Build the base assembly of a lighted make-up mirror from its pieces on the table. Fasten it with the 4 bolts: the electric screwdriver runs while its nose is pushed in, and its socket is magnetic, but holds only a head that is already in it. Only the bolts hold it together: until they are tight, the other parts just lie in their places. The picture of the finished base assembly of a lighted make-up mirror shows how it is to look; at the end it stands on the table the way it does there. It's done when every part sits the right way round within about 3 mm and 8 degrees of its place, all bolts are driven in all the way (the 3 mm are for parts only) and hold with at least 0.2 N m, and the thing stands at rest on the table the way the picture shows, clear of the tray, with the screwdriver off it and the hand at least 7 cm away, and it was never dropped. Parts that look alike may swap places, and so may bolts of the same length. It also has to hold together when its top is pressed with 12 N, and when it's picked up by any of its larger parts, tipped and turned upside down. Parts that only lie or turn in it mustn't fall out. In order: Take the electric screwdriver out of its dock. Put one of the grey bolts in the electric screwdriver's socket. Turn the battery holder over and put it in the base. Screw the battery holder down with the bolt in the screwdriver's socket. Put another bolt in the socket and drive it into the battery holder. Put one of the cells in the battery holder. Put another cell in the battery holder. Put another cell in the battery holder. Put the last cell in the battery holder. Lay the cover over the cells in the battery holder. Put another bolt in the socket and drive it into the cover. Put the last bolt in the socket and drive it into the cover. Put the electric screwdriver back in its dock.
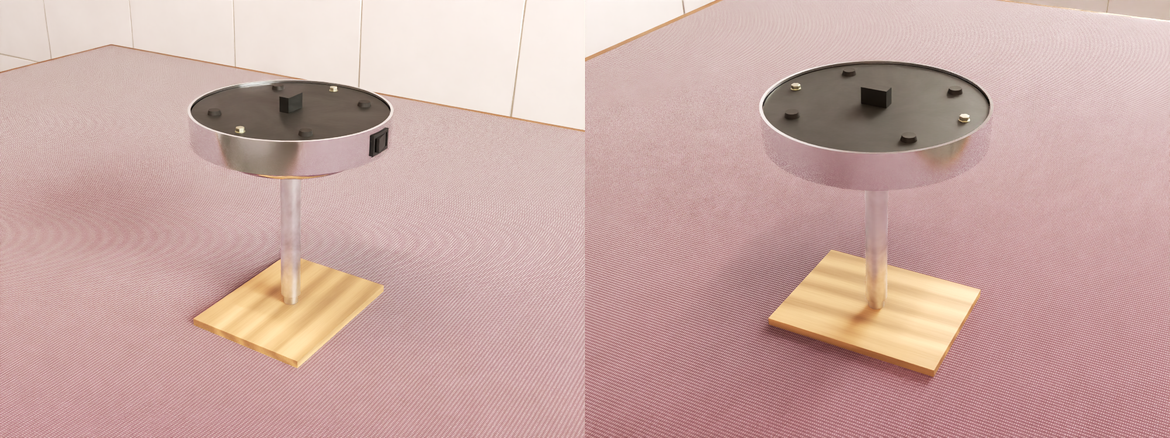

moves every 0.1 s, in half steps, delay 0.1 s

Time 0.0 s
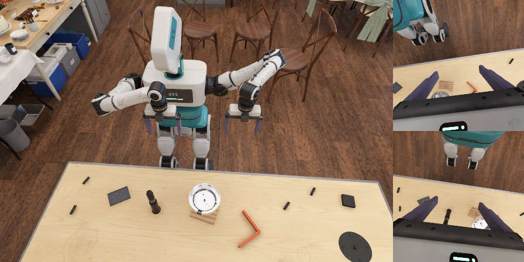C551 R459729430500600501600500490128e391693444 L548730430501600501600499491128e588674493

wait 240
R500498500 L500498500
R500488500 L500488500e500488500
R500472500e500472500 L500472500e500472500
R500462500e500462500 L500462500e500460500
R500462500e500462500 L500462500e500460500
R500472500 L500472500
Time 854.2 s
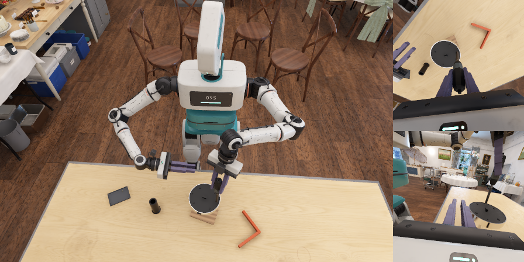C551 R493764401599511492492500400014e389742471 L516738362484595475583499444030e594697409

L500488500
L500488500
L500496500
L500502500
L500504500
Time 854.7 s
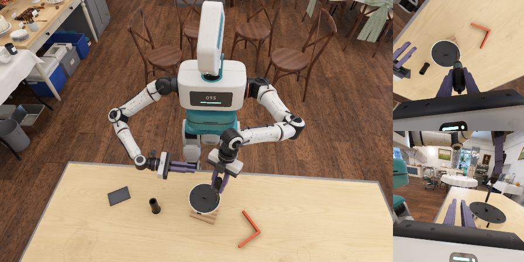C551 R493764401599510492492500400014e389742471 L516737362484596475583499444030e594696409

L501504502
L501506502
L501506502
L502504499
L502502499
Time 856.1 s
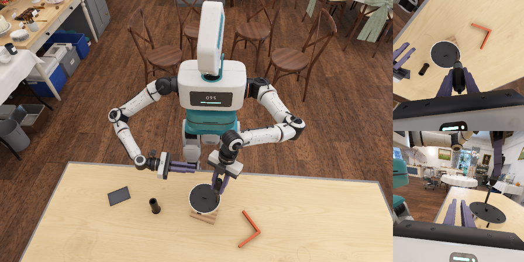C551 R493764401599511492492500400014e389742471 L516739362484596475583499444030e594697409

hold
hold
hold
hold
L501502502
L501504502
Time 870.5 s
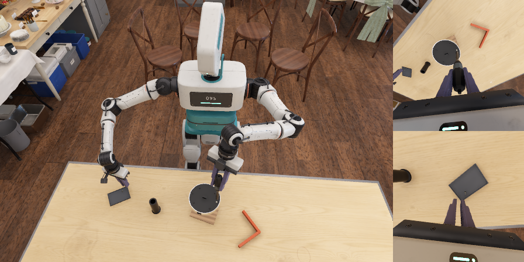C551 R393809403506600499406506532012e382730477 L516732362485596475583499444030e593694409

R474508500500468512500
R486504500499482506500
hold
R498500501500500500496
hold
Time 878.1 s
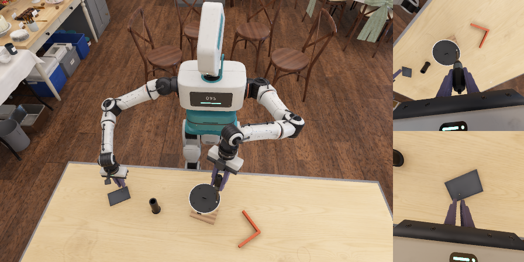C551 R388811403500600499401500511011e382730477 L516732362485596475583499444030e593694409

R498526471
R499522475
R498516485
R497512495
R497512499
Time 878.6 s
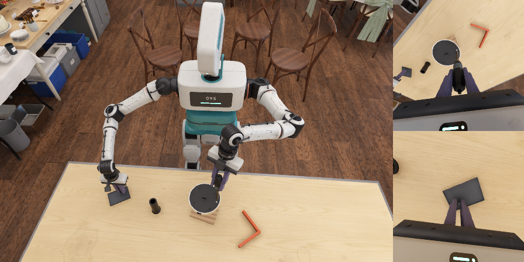C551 R388816397500600499401500511011e386736471 L516732362485596475583499444030e593694409

R500512500
hold
hold
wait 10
R500502500500500500497
hold
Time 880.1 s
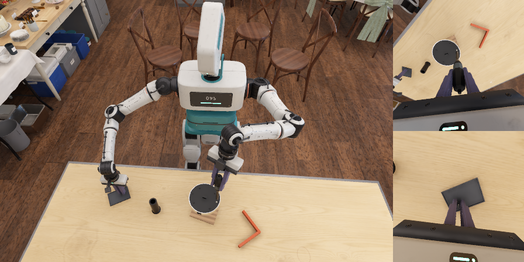C551 R387818396500600499401500511011e386736470 L516732362485596475583499444030e593694409

hold
R500502500500500500497
hold
hold
R498502501500500500508
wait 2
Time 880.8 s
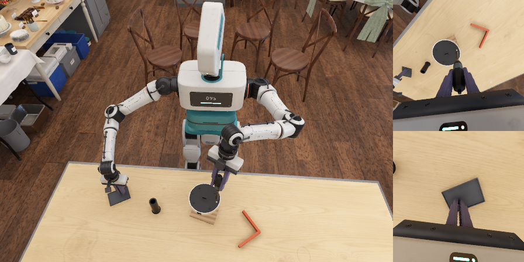C551 R388818396500600499401500511006e386736471 L516732362485596475583499444030e593694409

L500498500
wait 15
R499500498
R501498490
R502496480
R503498479
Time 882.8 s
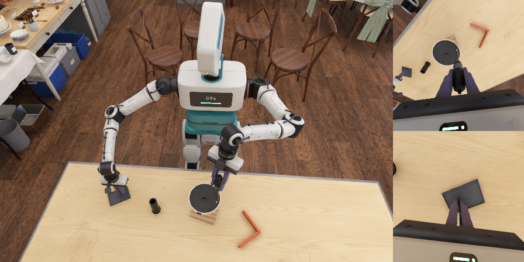C551 R388818395500600499401500511006e386737470 L516732362485596475583499444030e593694409

R504500483500500500514
R500500493500500500506
hold
R500500500
R500500500498500501497
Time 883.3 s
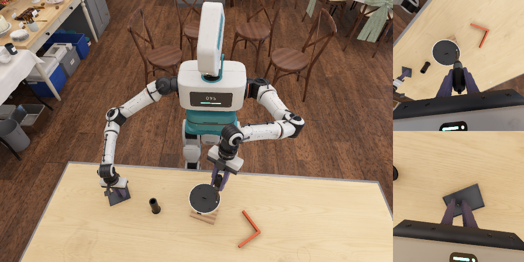C551 R388818392500600499401500511012e388738466 L516732362485596475583499444030e593694409

hold
hold
hold
R500500504500500500497
R502500515
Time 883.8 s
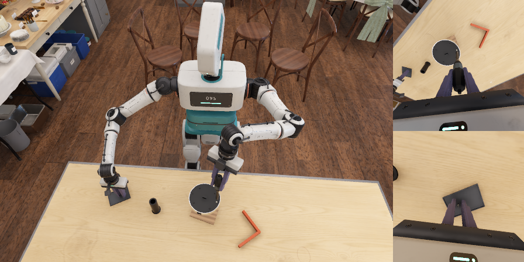C551 R388818392499600499401500511017e388738467 L516732362485596475583499444030e593694409

R503500524
R501502525
R502504518502502499497
hold
R502502503500500500500
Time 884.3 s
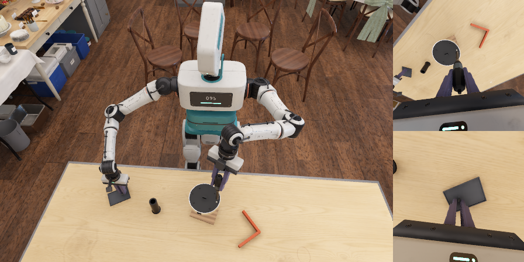C551 R389818397499600499401500512011e386736471 L516732362485596475583499444030e593694409

R501502502
hold
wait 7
R501502502500500500497
hold
hold
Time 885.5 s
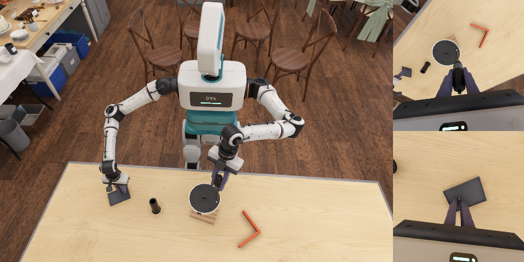C551 R389818397499600498401500512011e386736472 L516732362485596475583499444030e593694409

R498502501500500500497
hold
hold
hold
hold
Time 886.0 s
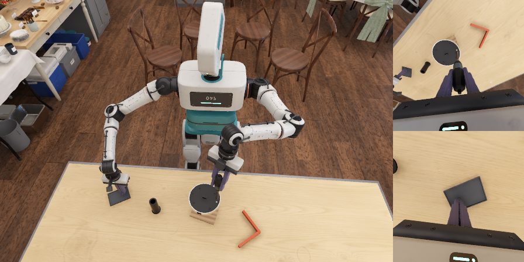C551 R389818397500600498401500512001e386736472 L516732362485596475583499444030e593694409

R497502499501500502496
hold
R500502500500500500500
R500502500500500500508
hold
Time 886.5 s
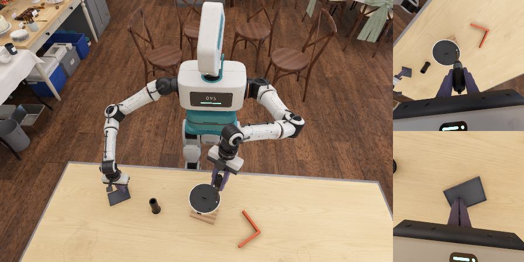C551 R389818397499600499401499512001e386736471 L516732362485596475583499444030e593694409

R500502500500500500514
R500502500500500500510
hold
R503494501
R503484501
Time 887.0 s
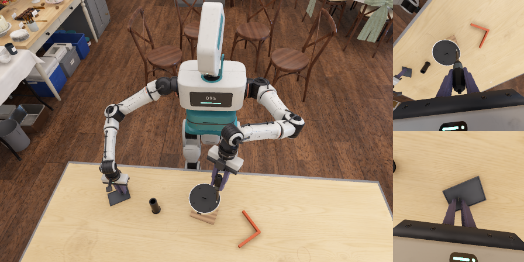C551 R388818397499600499401499512015e386736471 L516732362485596475583499444030e593694409

R500472504
R503468512
R502472515
R500480512
R501488506
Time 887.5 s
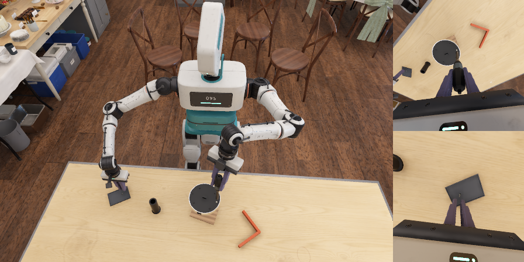C551 R389812400499600499401499512012e384733474 L516732362485596475583499444030e593694409

hold
hold
hold
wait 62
R500500500500500500503
R500508496500502500500
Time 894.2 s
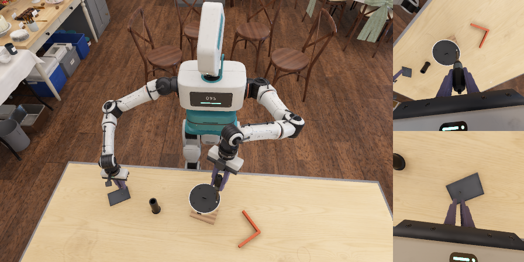C551 R389810400499600499401499512012e383732475 L516732362485596475583499444030e593694409

R498520489500504500497
R497528488499506498500
R498526489499506498500
R499520494500504500500
R501512497
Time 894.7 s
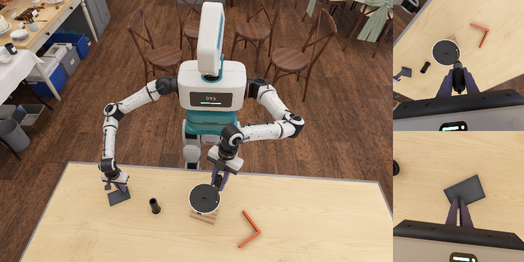C551 R389816398500600499401500516007e385735472 L516732362485596475583499444030e593694409

R500508500
R501508502
R501506502
R498504501
hold
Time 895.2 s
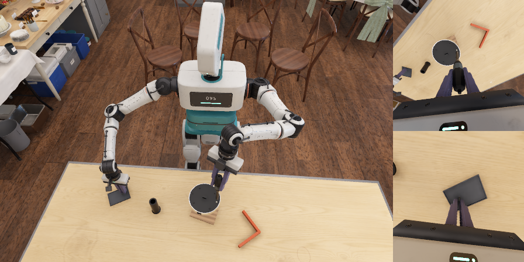C551 R389818398500600499401500516007e385736472 L516732362485596475583499444030e593694409

hold
R500500500500502500500
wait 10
R500500500500500500497
hold
hold
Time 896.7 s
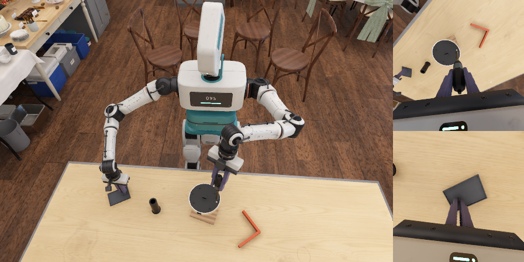C551 R389818398500600499402500517007e385736472 L516732362485596475583499444030e593694409

hold
hold
hold
hold
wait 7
R498492501
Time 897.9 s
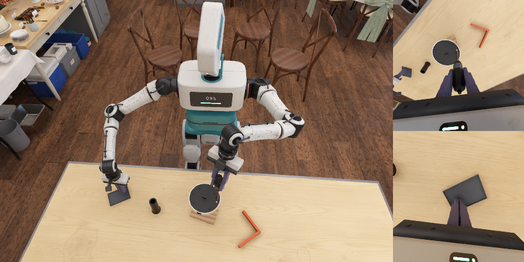C551 R389818398500600499402500517002e385736472 L516732362485596475583499444030e593694409

R498476501
R498466501
R500468500
R503480501
R500492500
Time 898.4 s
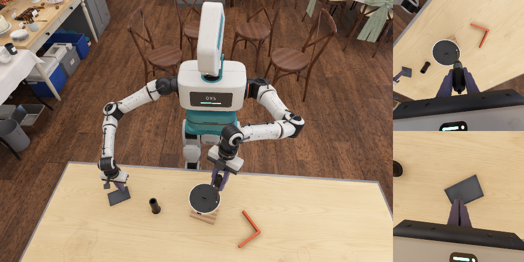C551 R389812398500600499401500517002e384734473 L516732362485596475583499444030e593694409

R500498500
hold
hold
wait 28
R504498500499504498500
R519494500500522493500
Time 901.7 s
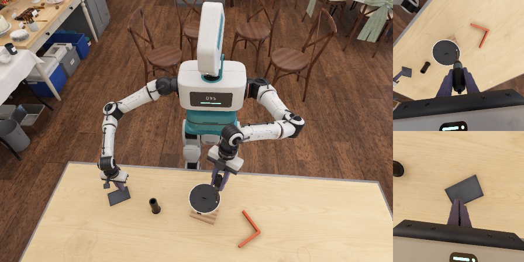C551 R389811398500600499402500518002e384734473 L516732362485596475583499444030e593694409

R536488501502542487500
R552480503503558482500
R561476504505570478500
R566476504510576475500e497494507
R569476504515576474500
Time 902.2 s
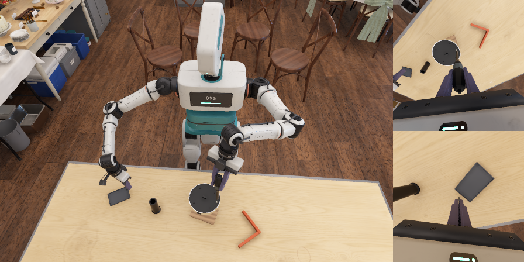C551 R402807399514599498423513563002e384734474 L516732362485596475583499444030e593694409

R569476502517576475500
R571478501520576476500
R570478499524574474500
R567476498525572472500
R566476499529570475500
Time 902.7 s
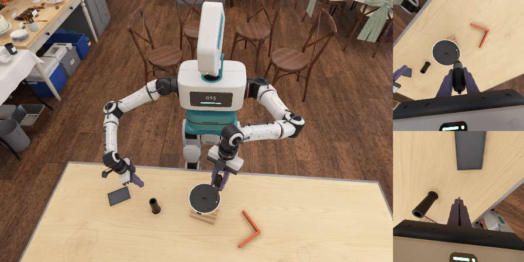C551 R421801400536593497487508599002e384734475 L516732362485596475583499444030e593694409

R565476502534570474500
R566474504537568472500
R566474504539566471500
R568474503541564472500
R568474500544562473500
